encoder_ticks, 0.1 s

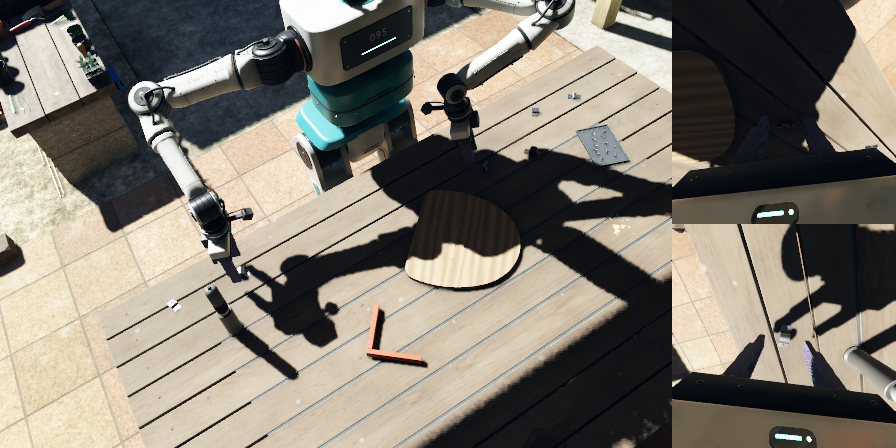R joints 99 110 -123 108 -101 68 -65, 243 -550 43, 1 0 -100, 92 -39 1, 71. L joints 92 33 -123 131 -118 79 -26, 321 180 60, 16 21 -96, -76 65 1, 56. Torso joints 378. Base. Camera 1113 -584 1287, -54 21 -81, 51 85 -12
3175,3299,651,3282,895,2818,1306,71,3095,2420,649,3543,709,2952,1752,56,378,0,0,2048

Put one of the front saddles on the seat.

3174,3295,640,3278,893,2806,1308,71,3030,2217,628,3519,663,3160,1950,59,383,0,0,2048
